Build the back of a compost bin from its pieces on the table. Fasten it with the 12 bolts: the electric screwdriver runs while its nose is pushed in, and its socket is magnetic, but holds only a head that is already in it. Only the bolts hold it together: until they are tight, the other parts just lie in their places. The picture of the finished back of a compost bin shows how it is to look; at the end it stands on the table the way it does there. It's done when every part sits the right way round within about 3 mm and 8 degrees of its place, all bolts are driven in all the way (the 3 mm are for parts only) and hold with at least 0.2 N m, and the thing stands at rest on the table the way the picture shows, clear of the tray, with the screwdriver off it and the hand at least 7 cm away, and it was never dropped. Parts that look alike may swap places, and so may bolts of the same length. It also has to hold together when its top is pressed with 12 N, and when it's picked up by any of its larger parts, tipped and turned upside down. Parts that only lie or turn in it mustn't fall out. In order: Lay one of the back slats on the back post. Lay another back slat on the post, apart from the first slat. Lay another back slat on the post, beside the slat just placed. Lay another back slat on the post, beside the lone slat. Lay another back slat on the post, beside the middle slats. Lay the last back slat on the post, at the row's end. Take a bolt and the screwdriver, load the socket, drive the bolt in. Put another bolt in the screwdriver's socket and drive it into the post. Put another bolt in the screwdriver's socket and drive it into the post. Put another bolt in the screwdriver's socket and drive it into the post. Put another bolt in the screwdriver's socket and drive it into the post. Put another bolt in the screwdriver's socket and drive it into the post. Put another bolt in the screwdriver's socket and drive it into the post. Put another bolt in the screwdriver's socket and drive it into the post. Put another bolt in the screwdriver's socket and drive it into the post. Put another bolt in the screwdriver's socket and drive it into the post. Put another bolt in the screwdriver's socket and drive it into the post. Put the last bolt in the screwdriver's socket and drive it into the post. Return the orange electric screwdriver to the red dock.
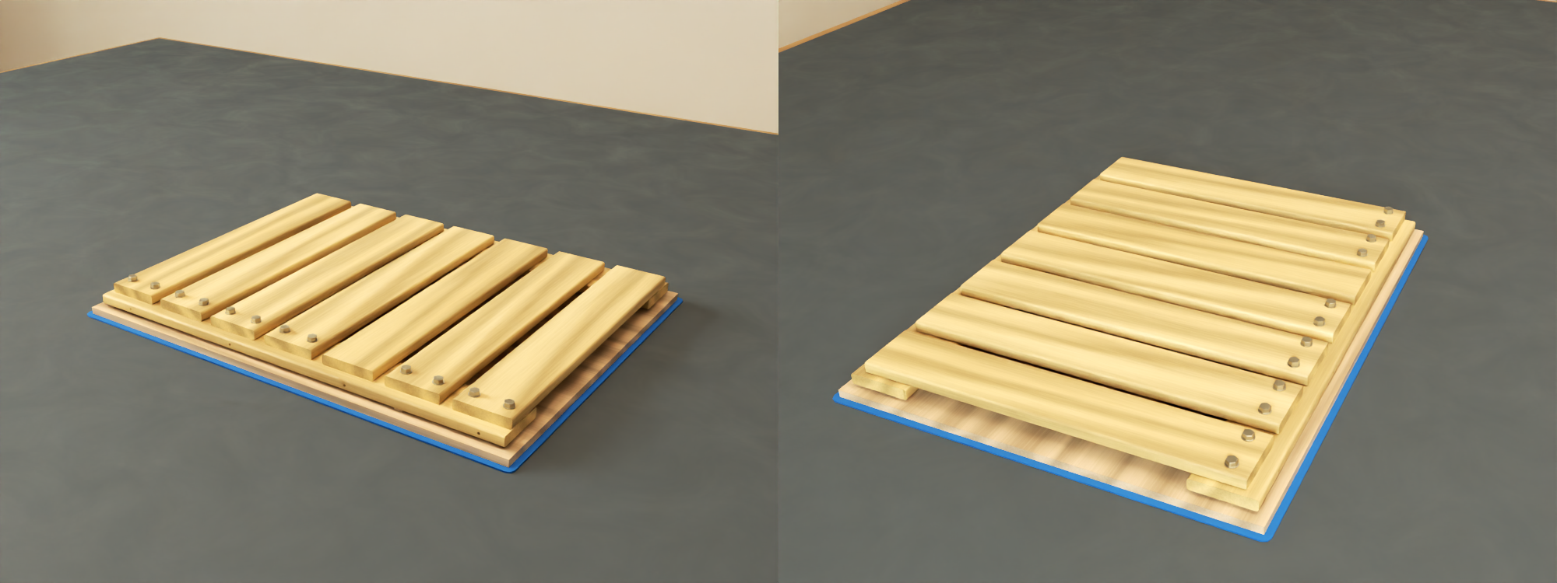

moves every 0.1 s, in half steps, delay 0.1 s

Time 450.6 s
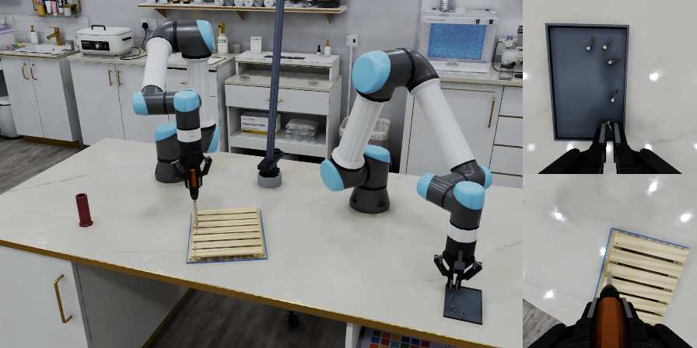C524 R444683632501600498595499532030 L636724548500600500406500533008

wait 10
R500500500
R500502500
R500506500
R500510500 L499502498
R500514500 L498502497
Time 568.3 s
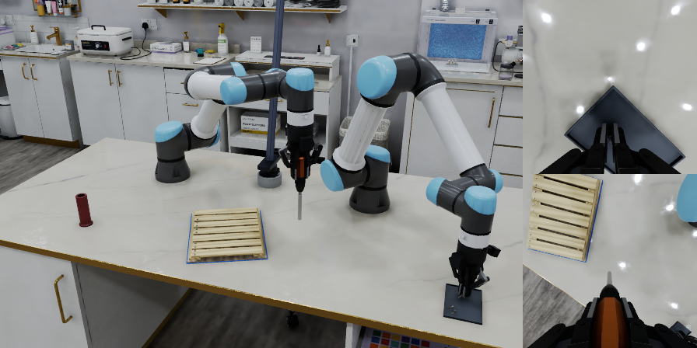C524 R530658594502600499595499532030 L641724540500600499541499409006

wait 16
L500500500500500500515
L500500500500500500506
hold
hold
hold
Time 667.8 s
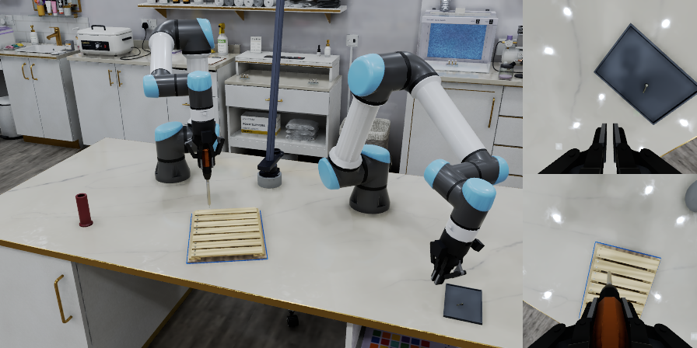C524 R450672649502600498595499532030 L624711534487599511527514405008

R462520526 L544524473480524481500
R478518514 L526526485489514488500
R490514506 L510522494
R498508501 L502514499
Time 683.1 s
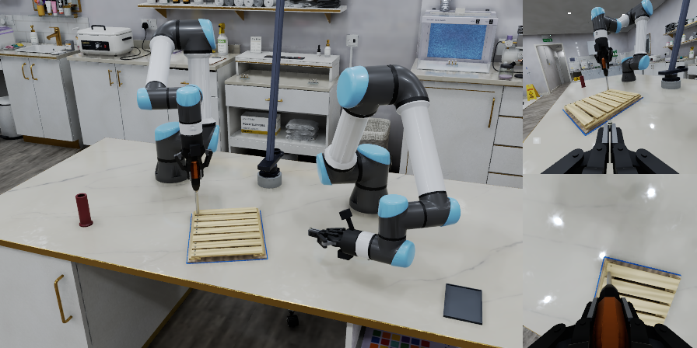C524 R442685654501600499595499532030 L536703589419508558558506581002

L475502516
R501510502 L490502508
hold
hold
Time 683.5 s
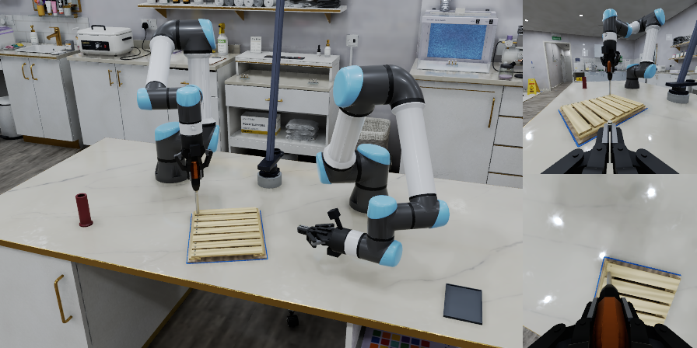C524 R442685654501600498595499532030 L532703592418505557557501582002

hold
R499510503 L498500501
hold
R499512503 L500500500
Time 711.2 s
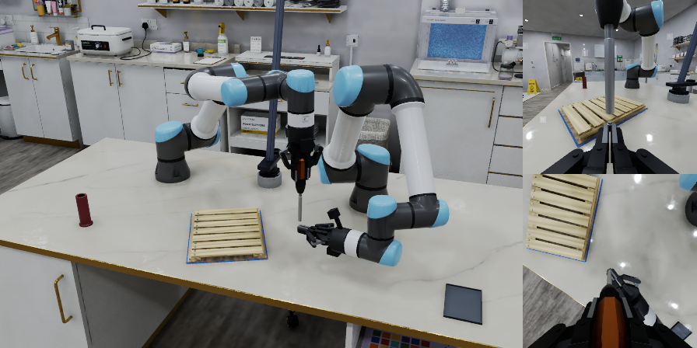C524 R530659593501600499595499532030 L532703592418506557557501582002

R500512500
R500510500
R500510500
R500510500
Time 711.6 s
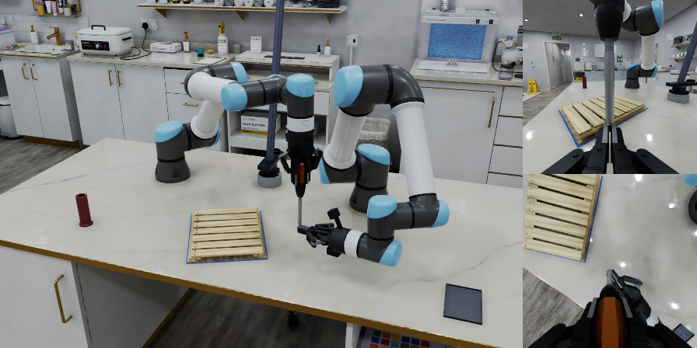C524 R530662593502600498595499532030 L532703592418506557557501582002

R500514500
R500512500
R500510500
hold
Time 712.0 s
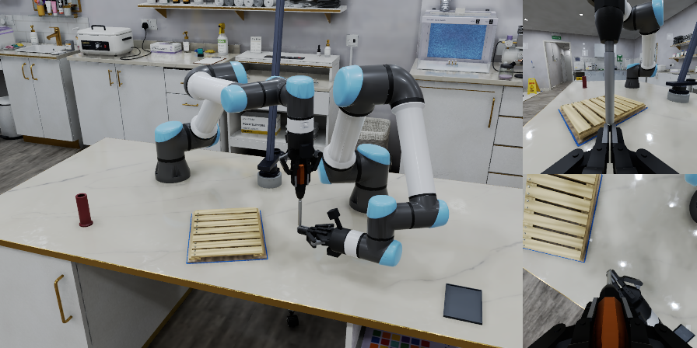C524 R530663593502600498595499532030 L532704592418506557557500582002

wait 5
R500506500
R500504500
R500502500
R500500500
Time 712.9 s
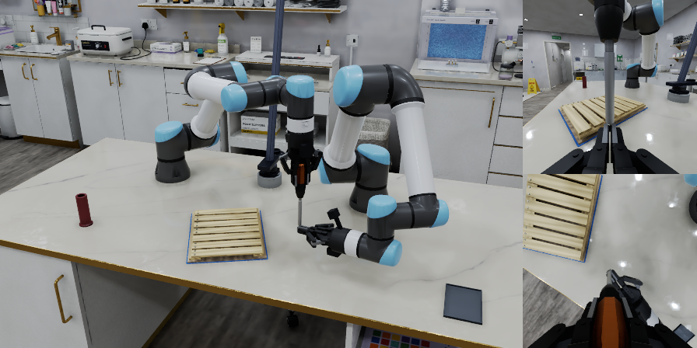C524 R530662593502600498595499532030 L532704592418506557557501582002

R500500500
hold
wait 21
R498500501
R498494501
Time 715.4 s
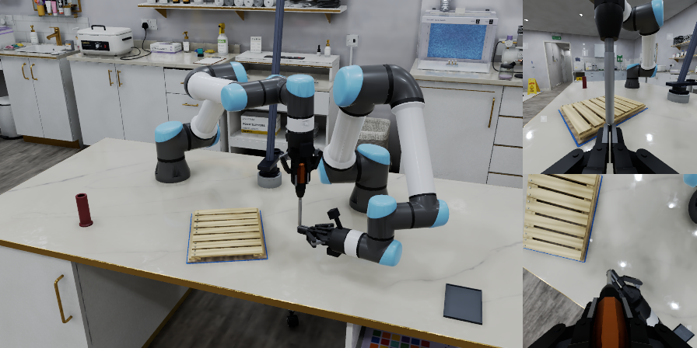C524 R530662593502600498595499532030 L532703592418506557557501582002

R500486500
R502482499
R502480499
R501482497
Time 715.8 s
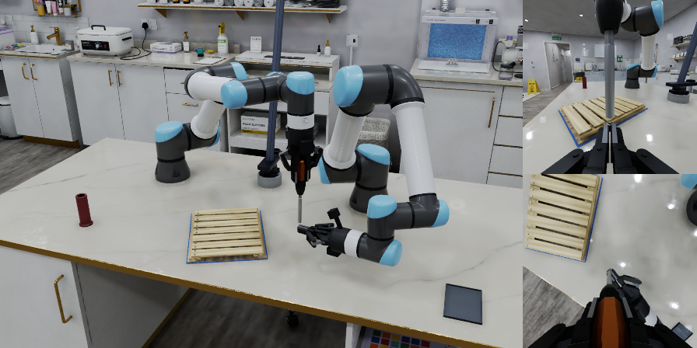C524 R530659593501600499595499532030 L532703592418506557557501582002

R501486497
R499494498
hold
hold
hold
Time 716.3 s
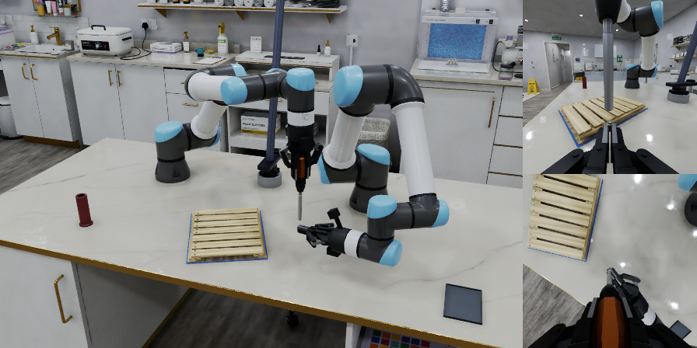C524 R530657593501600499595499532030 L532703592418506557557501582002

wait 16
L505502497
L513502490
L527500483495500503500
L540498478484504504500
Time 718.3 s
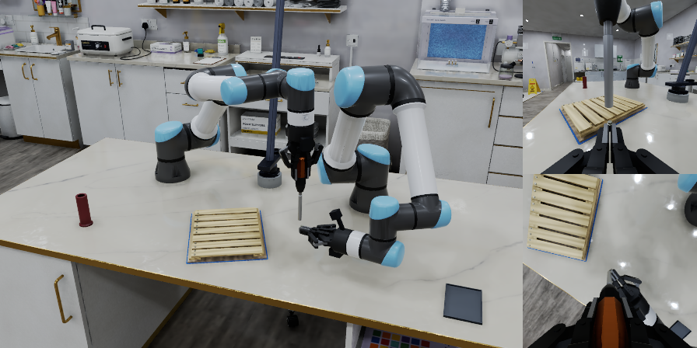C524 R530657593501600499595499532030 L535704590418506556557502582002

L552500471470508508500
L562502468455512514500
L570504466440516520500
L571504467431518520500
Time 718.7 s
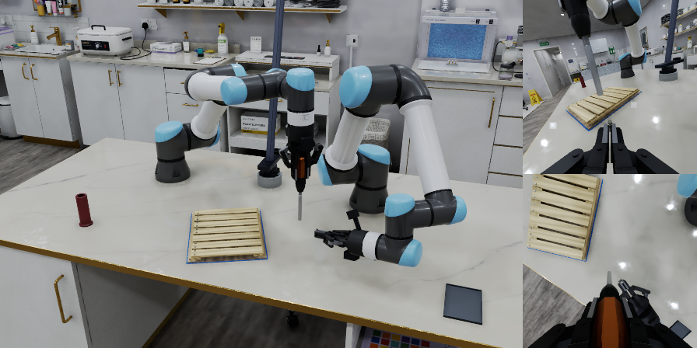C524 R530657593501600499595499532030 L548704583421517559561534572002

L571506467430522518500
L576510467430526518500
L572510469432528517500
L569508468433528515500
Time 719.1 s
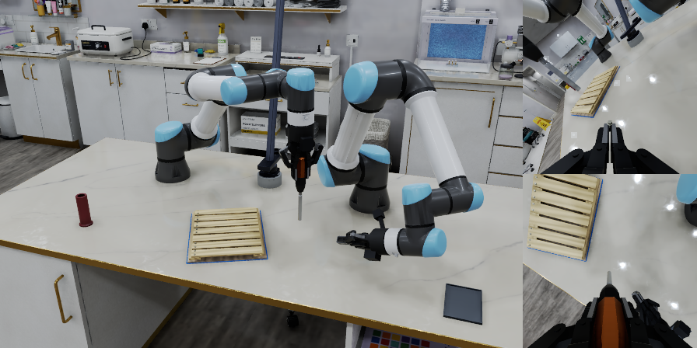C524 R530657593501600499595499532030 L564706576427537558562571532002

L570506470433532512500
L573508471437534510500
L574508468438536507500
L574508468438538504500
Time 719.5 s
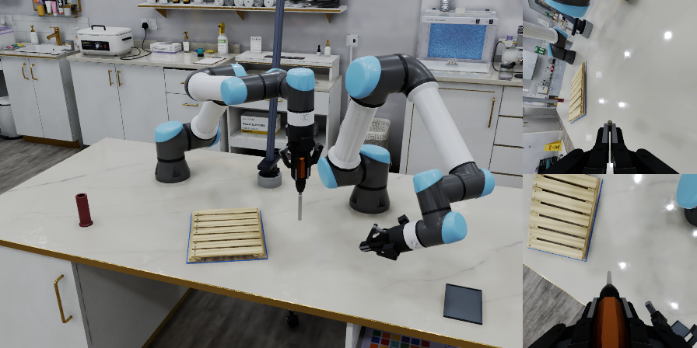C524 R530657593501600499595499532030 L580707570437558551557580480002

L574508468442540503500
L572508469445542501500
L573508466446544498500
L574506464447544495500
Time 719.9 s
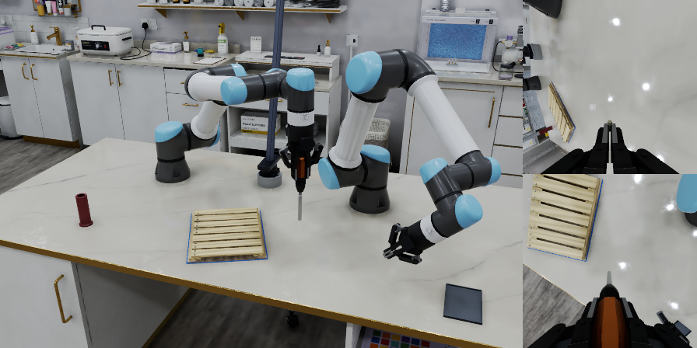C524 R530657593501600499595499532030 L597709563450577540542561433002

R500498500 L573506466452546492500
L573504466453548489500
L573506466456548486500
L573504466459546484500
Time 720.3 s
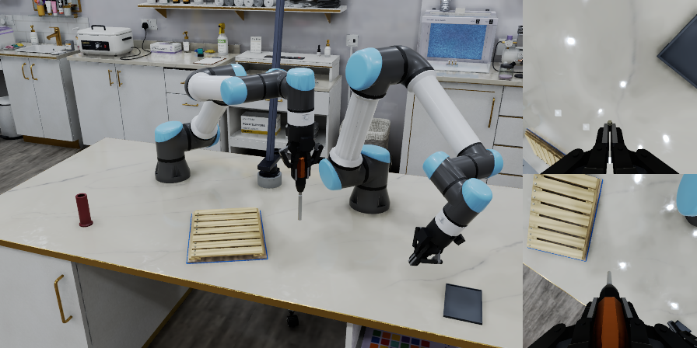C524 R530657593501600499595499532030 L613710555467591525516531406002

L575504465464548481500
L573504466467548477500
L569508468470546475500
L562512472474542478500
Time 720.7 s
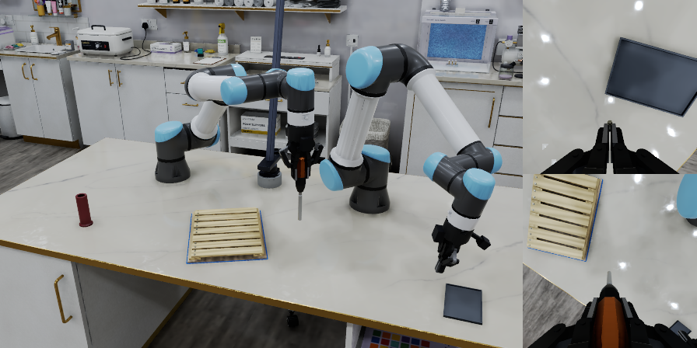C524 R530657593501600499595499532030 L629711548488599509483507402002

L547522478480532481500
L532532484487522484500
L517538490492514490500
L506540494
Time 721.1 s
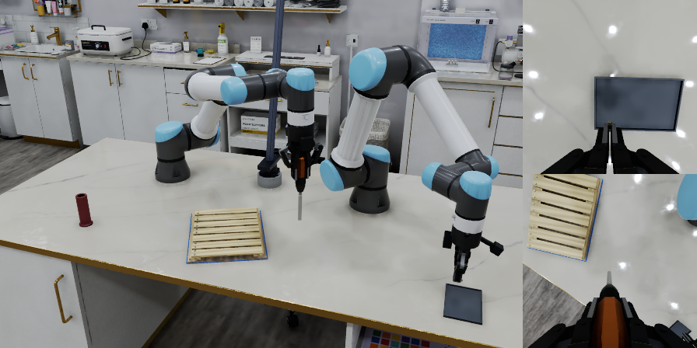C524 R530657593501600499595499532030 L637717544499600500466500406002

L499534498
L498528501
L500516500
L500510500
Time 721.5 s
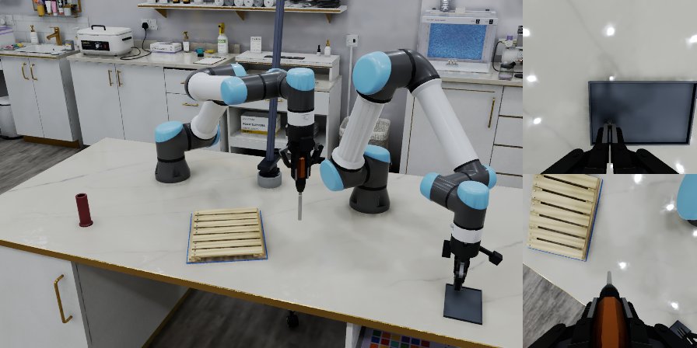C524 R530657593501600499595499532030 L637723544500600500465500406002

L498504501
L498502501500500500514
L500500500500500500503
hold
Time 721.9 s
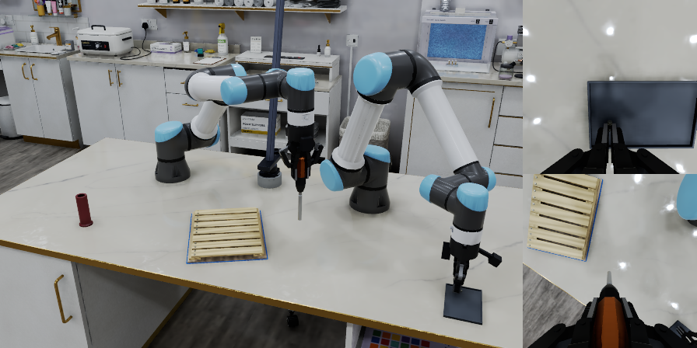C524 R530657593501600499595499532030 L637724544500600500465499406016

hold
L500500500
L500498500
L500494500
L500488500
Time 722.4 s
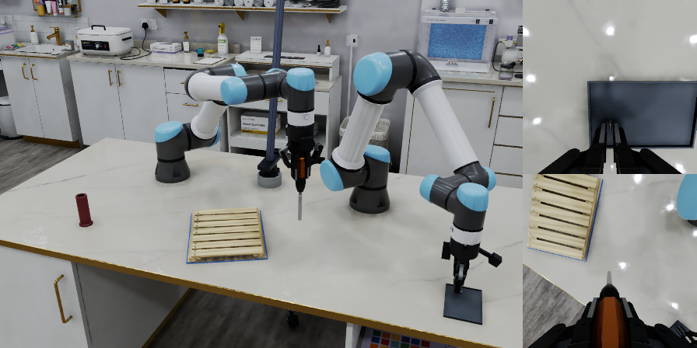C524 R530657593501600499595499532030 L637723544500600500465499406008

L500484500
L500480500
L500478500
L500480500
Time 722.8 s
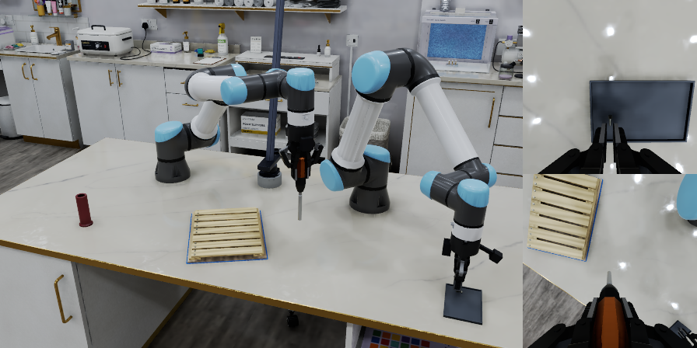C524 R530657593501600499595499532030 L637719544500600499465499406008

L500486500
L500494500
hold
hold
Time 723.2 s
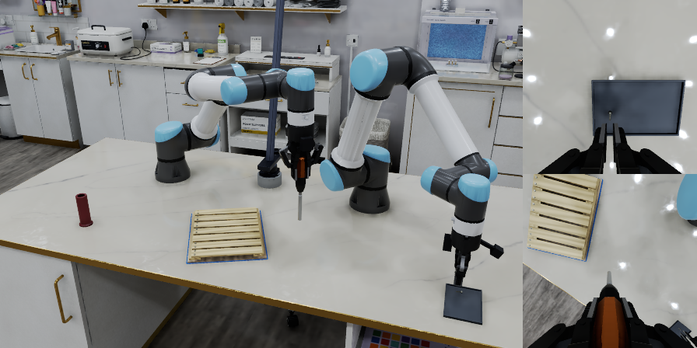C524 R530657593501600499595499532030 L637717544500600500465499406008

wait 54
L499506498
L497514499500502500500
L498522501500504500500
L499524503
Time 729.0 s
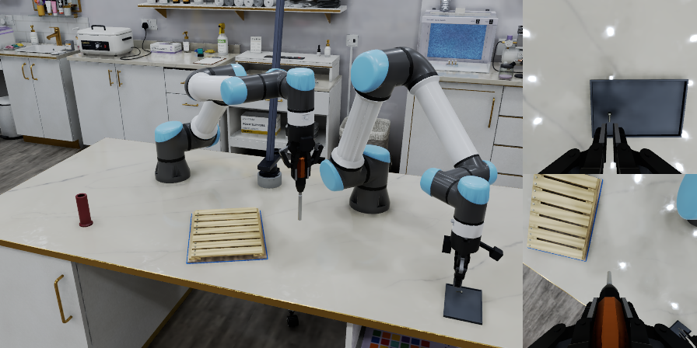C524 R530657593501600499595499532030 L637720544500600500464500407008

L499520503500502500500
L500512500
L499508498
L500506500
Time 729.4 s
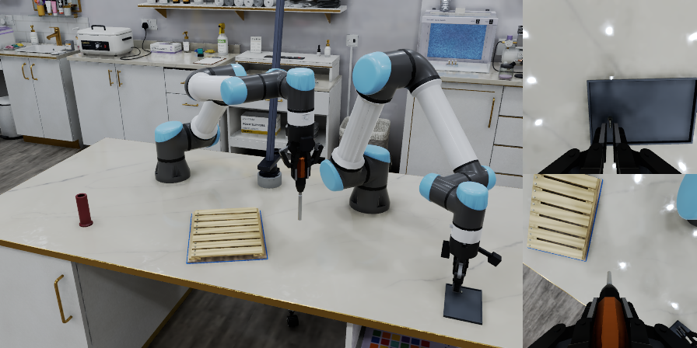C524 R530657593501600499595499532030 L637723544500600500463500407008

L500506500
L500504500
L500504500
hold
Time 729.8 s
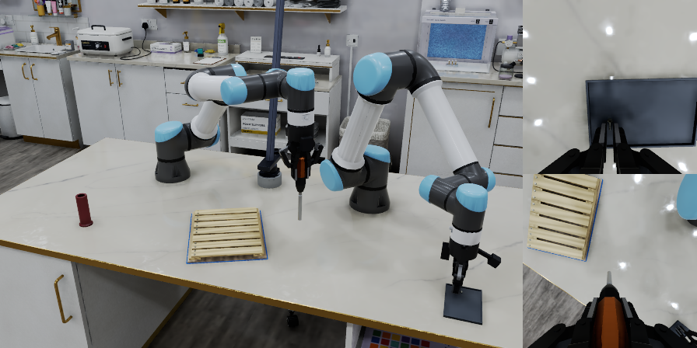C524 R530657593501600499595499532030 L637724544500600500463500407008

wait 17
L502502503
L503502505
L505504504
L505502502
L508504498
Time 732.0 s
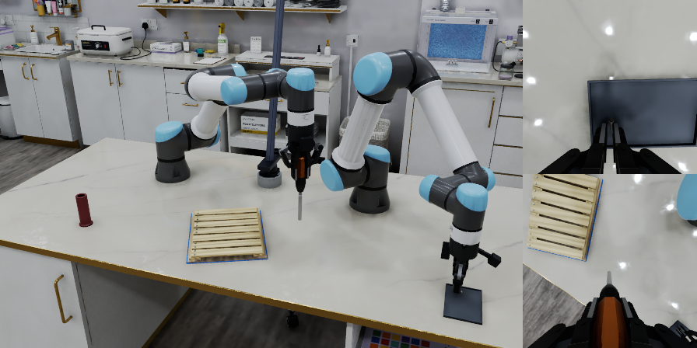C524 R530657593501600499595499532030 L637724545499600500463499407008

L507504496
L505504497
hold
L502506499
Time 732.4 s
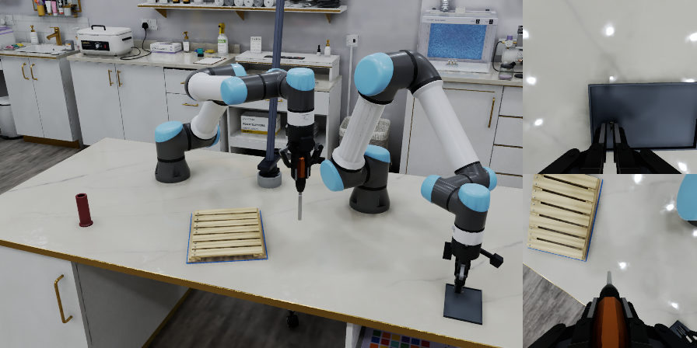C524 R530657593501600499595499532030 L638724544499600500463500407009

L500506500500500500492
hold
L500506500
L500500500
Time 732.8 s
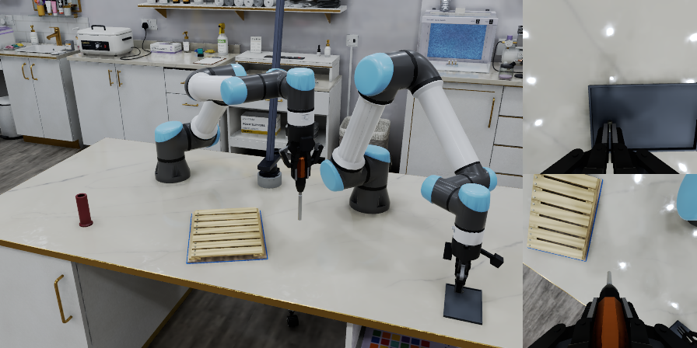C524 R530657593501600499595499532030 L639724544500600500463500407003

hold
L500506500
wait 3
L500502500
L500498500
L500486500
L498470501
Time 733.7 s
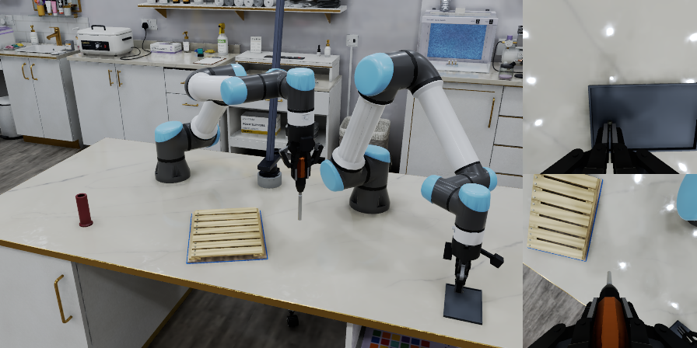C524 R530657593501600499595499532030 L638724544499600500463500407003

L491458505502494503500
L480456509507488508500
L463462516512478514500
L446476523520466519500
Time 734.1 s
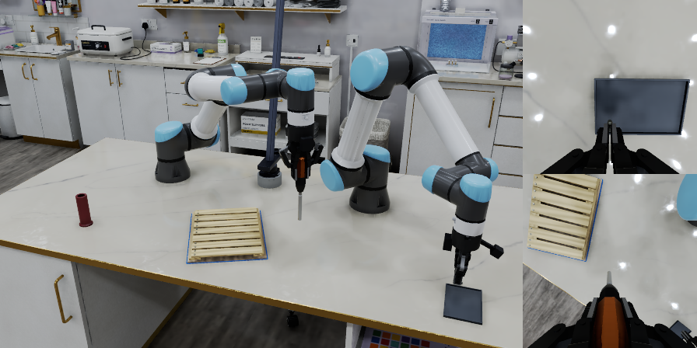C524 R530657593501600499595499532030 L635715546496600502469501405003

L433486528525458520500
L424492533529454523500
L424494533532452521500
L424494536537450521500
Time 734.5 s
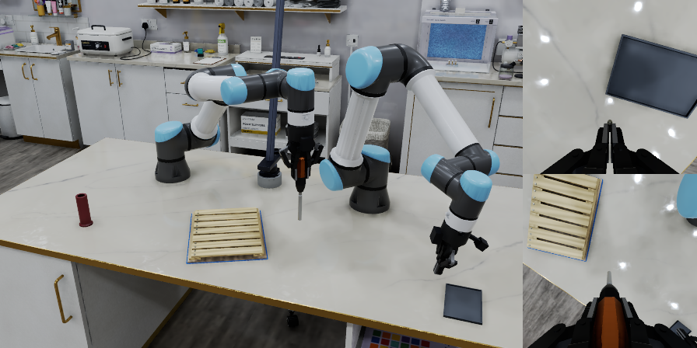C524 R530657593501600499595499532030 L621712552478596516500517401003

L425494535542452518500
L427494534543452515500
L424494536547452511500
L421492535551454509500
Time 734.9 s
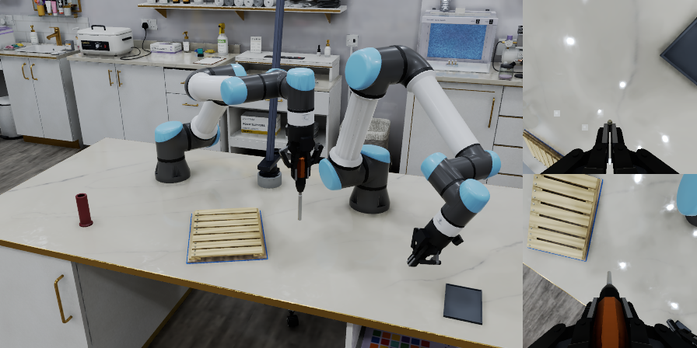C524 R530657593501600499595499532030 L604711560459585532531546417003

L423492534551456506500
L424494536554456502500
L424492536557458500500
L421492535561458498500
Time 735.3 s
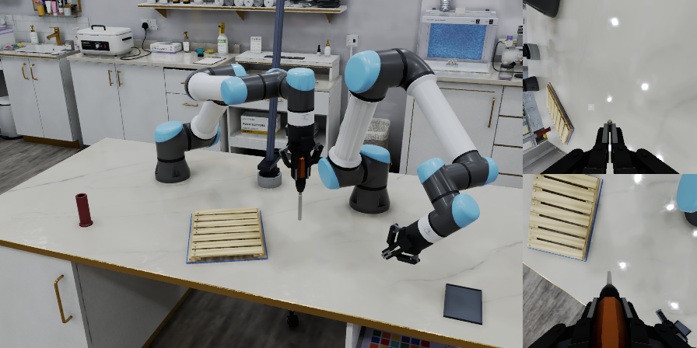C524 R530657593501600499595499532030 L587709567444569546552572454003

L423494534562460496500
L424494533562462493500
L424492533565466489500
L427490534567468488500
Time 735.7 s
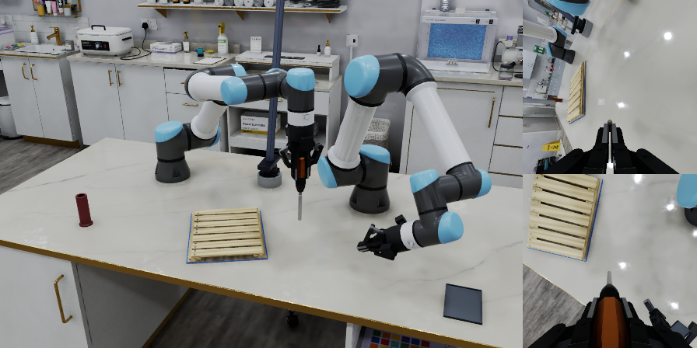C524 R530657593501600499595499532030 L571707575432548555562579507003

L428490531567470485500
L427492529569472484500
L425494530573474483500
L426496532572476481500
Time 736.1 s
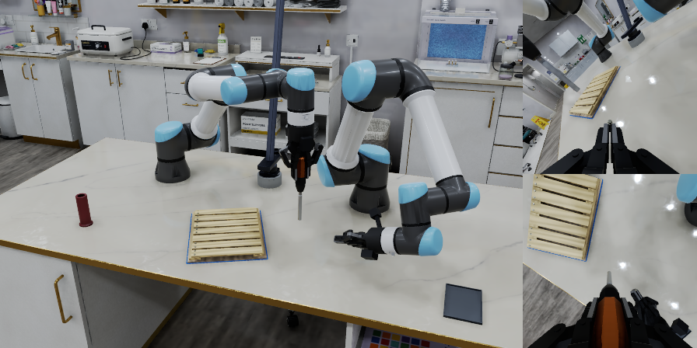C524 R530657593501600499595499532030 L555705581424527559563554556003

L425496535567480481500
L429494533561484482500
L440496531550488486500
L448498529535492490500
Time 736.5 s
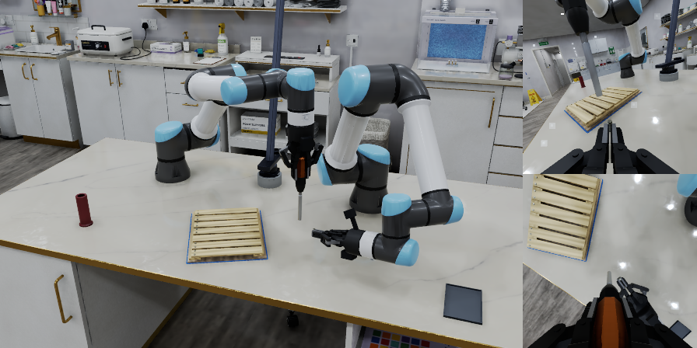C524 R530657593501600499595499532030 L539704588419510558559512580003

L462500521518494495500
L477500513506498499500
L490502506
hold
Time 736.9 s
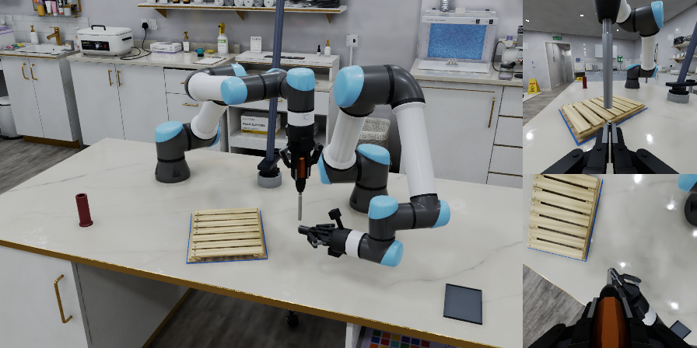C524 R530657593501600499595499532030 L532704592418505557557500582003

L500500500
hold
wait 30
R498502501
R497506502
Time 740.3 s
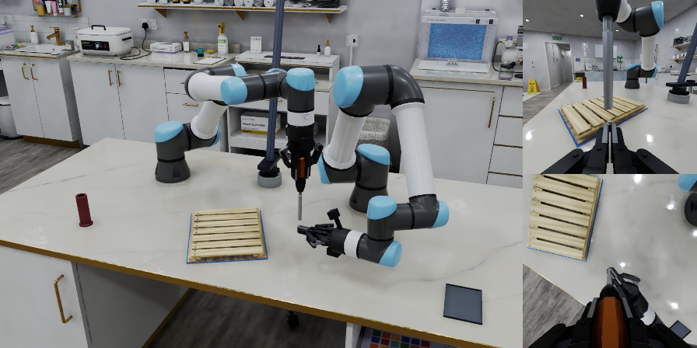C524 R530658593501600499595499532030 L531704592418505557557500582003

R497512504
R498518505
R499518503
R498512501
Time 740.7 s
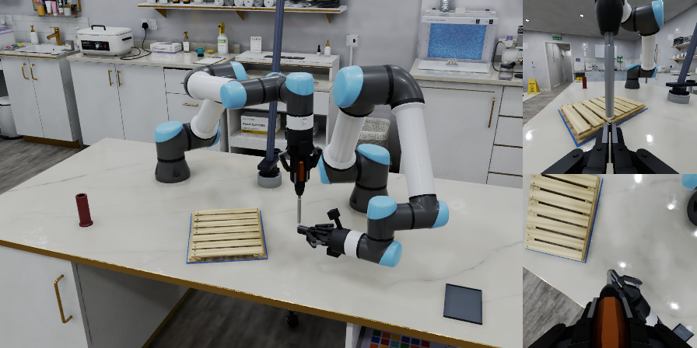C524 R529661594501600499595499532030 L532704592418505557557500582003

R498510501
R500510500
R500514500
R500516500
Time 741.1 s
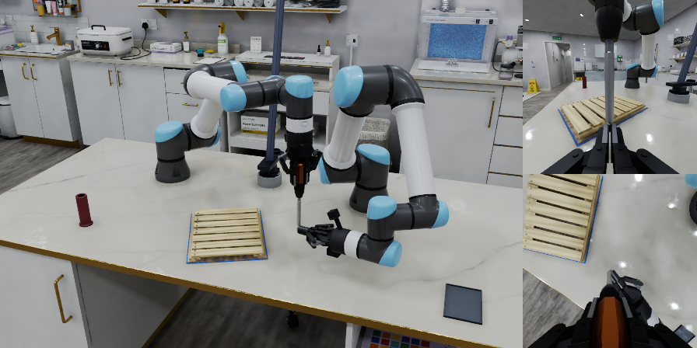C524 R529663594502600498595499532030 L532704592418506557557500582003

hold
hold
R500506500
R500502500
